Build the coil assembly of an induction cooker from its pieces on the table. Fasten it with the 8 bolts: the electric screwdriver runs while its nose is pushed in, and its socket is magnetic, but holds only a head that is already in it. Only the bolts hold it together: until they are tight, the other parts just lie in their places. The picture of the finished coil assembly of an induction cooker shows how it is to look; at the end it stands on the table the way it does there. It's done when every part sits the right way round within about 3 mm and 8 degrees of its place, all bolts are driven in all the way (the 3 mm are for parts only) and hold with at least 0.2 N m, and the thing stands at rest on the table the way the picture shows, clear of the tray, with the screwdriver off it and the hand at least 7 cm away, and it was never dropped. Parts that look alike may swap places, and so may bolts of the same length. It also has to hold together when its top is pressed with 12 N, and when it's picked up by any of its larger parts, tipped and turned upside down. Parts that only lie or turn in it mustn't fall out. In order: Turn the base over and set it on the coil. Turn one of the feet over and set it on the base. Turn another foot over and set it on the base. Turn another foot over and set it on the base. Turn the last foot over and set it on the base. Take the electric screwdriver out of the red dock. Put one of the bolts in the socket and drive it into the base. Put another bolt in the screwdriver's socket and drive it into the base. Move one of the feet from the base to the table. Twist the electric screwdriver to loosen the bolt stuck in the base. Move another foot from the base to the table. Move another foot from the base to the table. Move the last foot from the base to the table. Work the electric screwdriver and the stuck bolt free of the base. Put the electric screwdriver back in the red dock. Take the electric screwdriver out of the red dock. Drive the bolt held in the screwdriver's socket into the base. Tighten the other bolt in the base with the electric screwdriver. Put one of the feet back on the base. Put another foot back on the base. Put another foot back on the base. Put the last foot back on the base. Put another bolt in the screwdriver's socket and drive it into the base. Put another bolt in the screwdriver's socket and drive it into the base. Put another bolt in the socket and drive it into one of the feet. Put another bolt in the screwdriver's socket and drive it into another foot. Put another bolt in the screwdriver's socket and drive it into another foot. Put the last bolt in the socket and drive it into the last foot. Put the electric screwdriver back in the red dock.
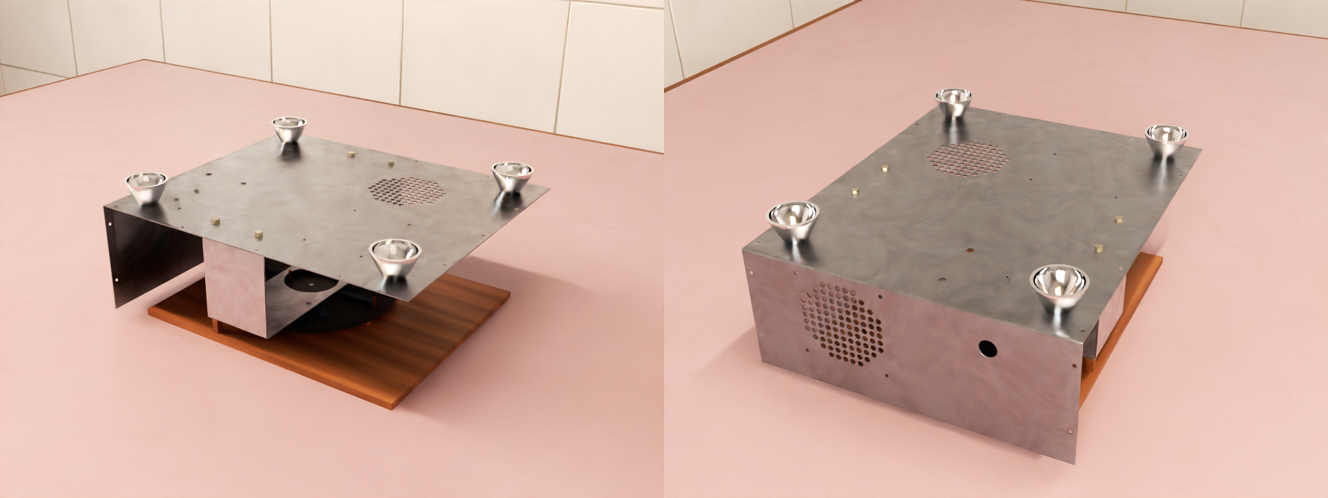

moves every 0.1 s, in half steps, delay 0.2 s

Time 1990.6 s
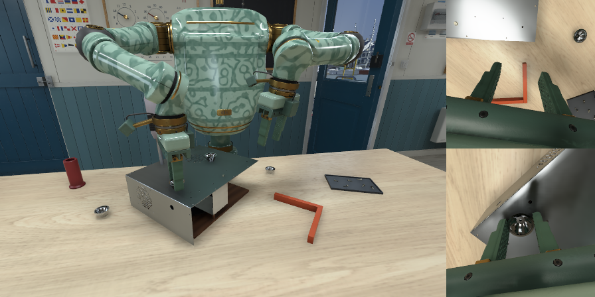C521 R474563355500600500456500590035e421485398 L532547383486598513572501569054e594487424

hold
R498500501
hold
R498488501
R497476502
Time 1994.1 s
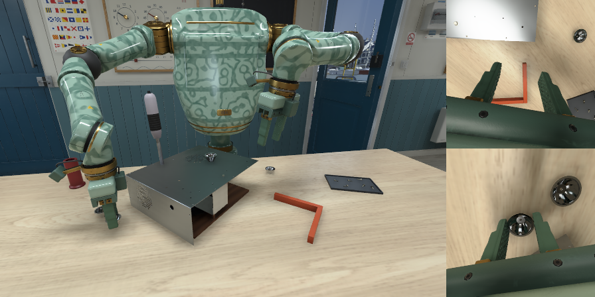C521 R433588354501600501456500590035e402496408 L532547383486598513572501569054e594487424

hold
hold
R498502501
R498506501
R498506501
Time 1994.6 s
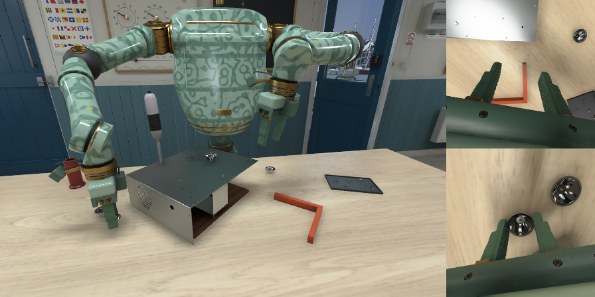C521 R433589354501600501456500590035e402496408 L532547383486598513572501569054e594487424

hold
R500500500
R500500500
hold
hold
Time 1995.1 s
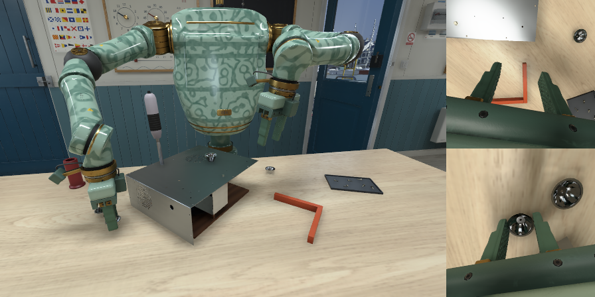C521 R433589354501600501456500590035e403497408 L532547383486598513572501569054e594487424

hold
hold
hold
hold
R501500502501500502519
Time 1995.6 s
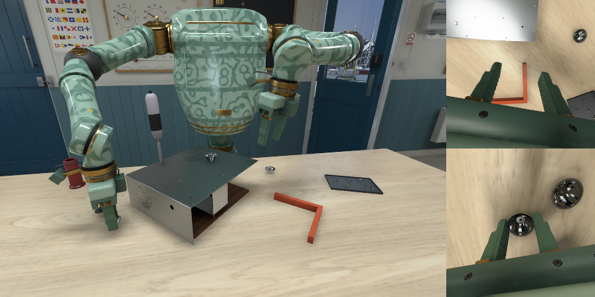C521 R433589354501600501456500590035e403497408 L532547383486598513572501569054e594487424

hold
hold
hold
R500498500
R500488500
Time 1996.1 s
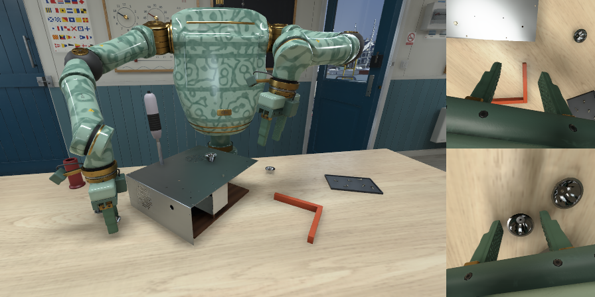C521 R433590354500600501456499590054e403497408 L532547383486598513572501569054e594487424

R500476500
R501458502
R503442501
R503430501
R501426502
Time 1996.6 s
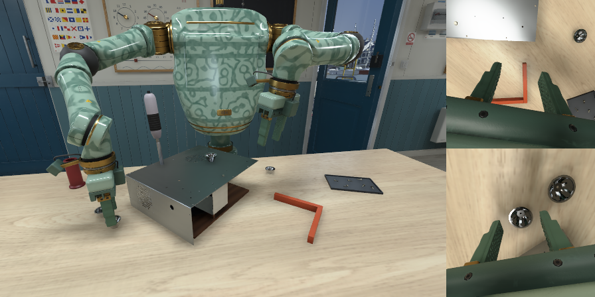C521 R433579354500600501456499590054e400491408 L532547383486598513572501569054e594487424

R499442503
R498464501
R498482501
hold
hold
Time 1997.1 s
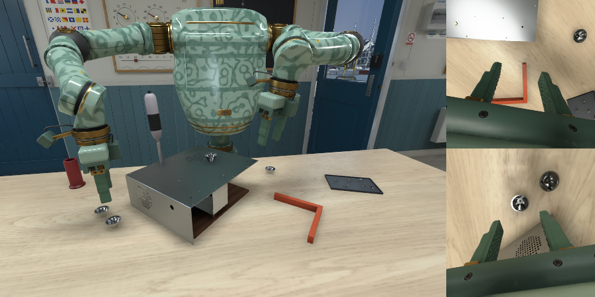C521 R433568354500600501456499590054e395484409 L532547383486598513572501569054e594487424

hold
hold
hold
hold
hold
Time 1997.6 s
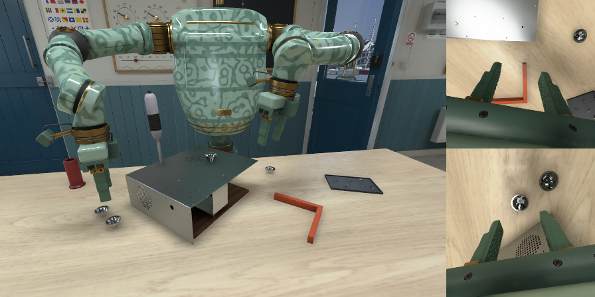C521 R433568354500600501456499590054e395484409 L532547383486598513572501569054e594487424

hold
hold
hold
R500498500
hold
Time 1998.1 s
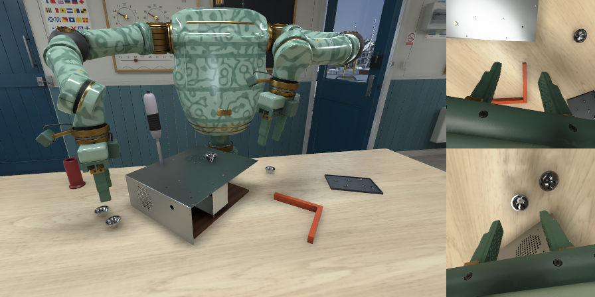C521 R433568354500600501456499590054e395484409 L532547383486598513572501569054e594487424

hold
hold
hold
hold
hold
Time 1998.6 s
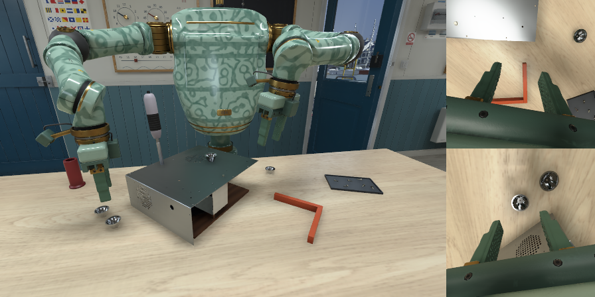C521 R433568354500600501456499590054e396484409 L532547383486598513572501569054e594487424

hold
hold
hold
hold
hold
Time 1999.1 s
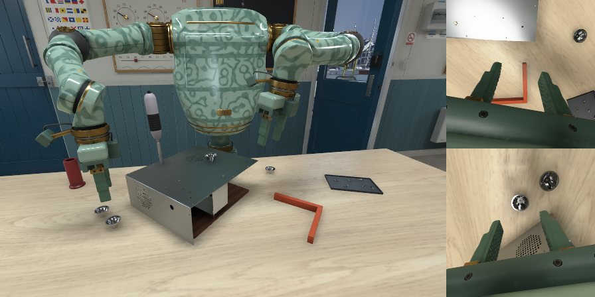C521 R433568354500600501456499590054e396484409 L532547383486598513572501569054e594487424

hold
hold
hold
hold
hold
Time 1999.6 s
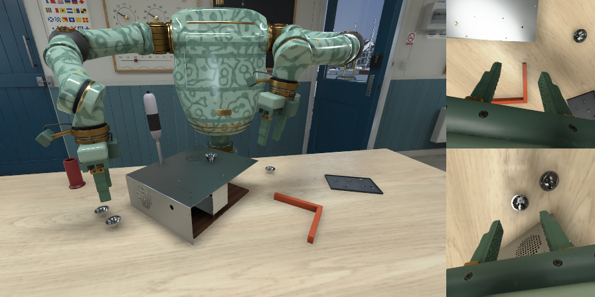C521 R433568354500600501456499590054e396484409 L532547383486598513572501569054e594487424

hold
L498500501
L487502505
L470504509496502498500
L446508516495504496500
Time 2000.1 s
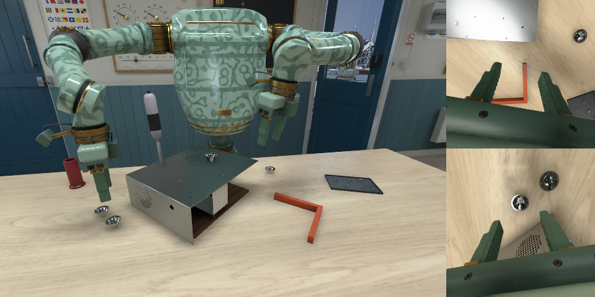C521 R433568354500600501456499590054e395484409 L530547384486598513573502569054e593487423

L427510523494506494500
L415508525494506494500
L406508526493506492500
L405510529493506492500
L408514529491506493500
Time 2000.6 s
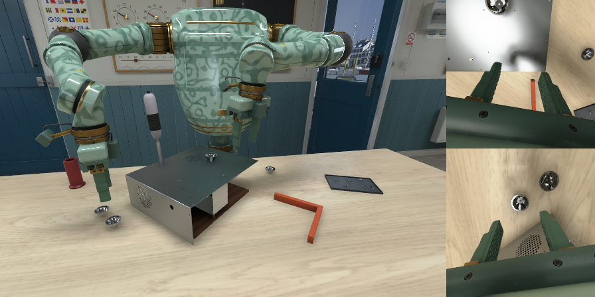C521 R433568354500600501456499590054e396484409 L510550389492599508576500565054e578487417

L420520527492506495500e426514493
L438524521495504496500
L465526512
L489526504
L501514502
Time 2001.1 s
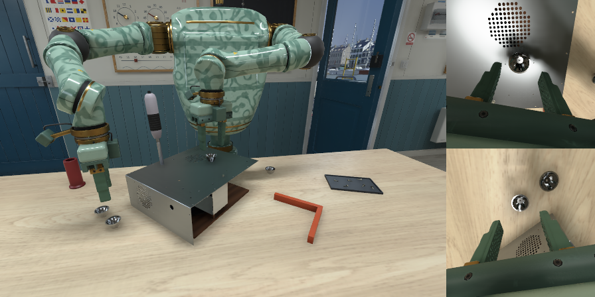C521 R433568354500600501456499590054e396484409 L491556395498600504579499562054e560490415

L501504502
hold
hold
hold
hold
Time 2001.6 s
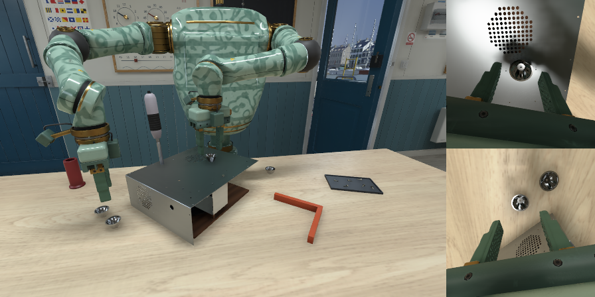C521 R433568354500600501456499590054e396484409 L491558395497600504579500562054e560491416

hold
hold
hold
hold
hold
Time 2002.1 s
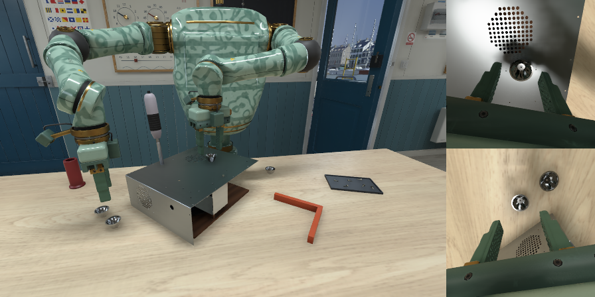C521 R433568354500600501456499590054e396484409 L491558395497600504579500562054e560491416

hold
L501506502
L501516502500502500500
L503522501
L503522501
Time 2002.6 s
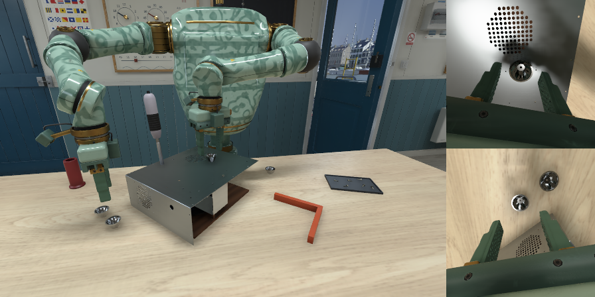C521 R433568354500600501456499590054e396484409 L491560395497600504579500561054e560492416

L503514501
L501504502500500500477
hold
hold
hold
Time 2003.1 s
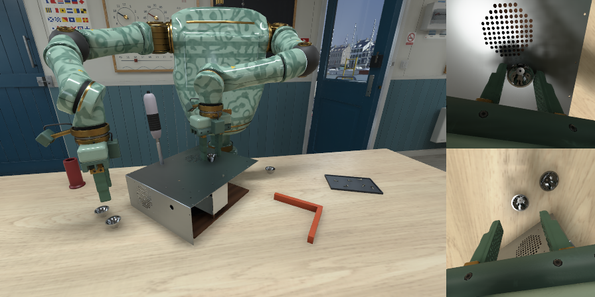C521 R433568354500600501456499590054e396484409 L492563395497600504579500561035e560494417

hold
L500500500500500500495
hold
hold
hold
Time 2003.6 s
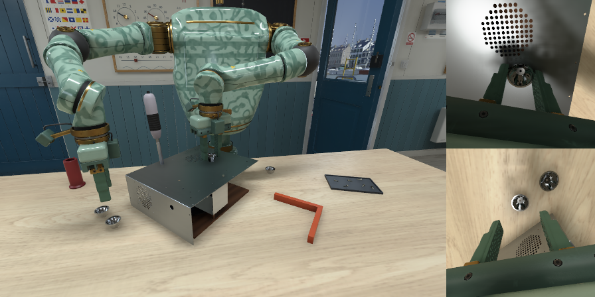C521 R433568354500600501456499590054e396484409 L492563395497600504579500561035e560494417

Le501488495
hold
hold
L501496502
L501486502
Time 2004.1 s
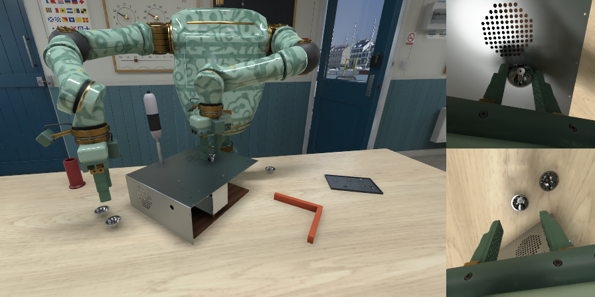C521 R433568354500600501456499590054e395484408 L492563395497600504579500561035e560493416

L503472501
L513458502
L530452508
L553456515
L572474520
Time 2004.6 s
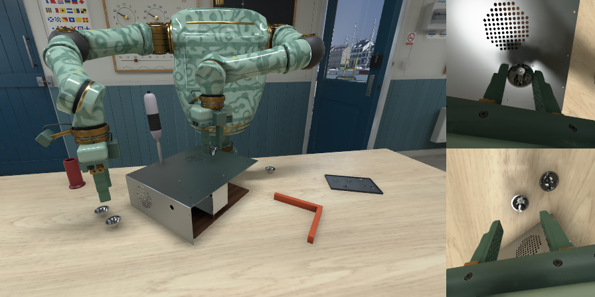C521 R433568354500600501456499590054e395484409 L495555396497600504579500561035e565487415

L581512522
L582546523
L580558524
L581556526
L585554526
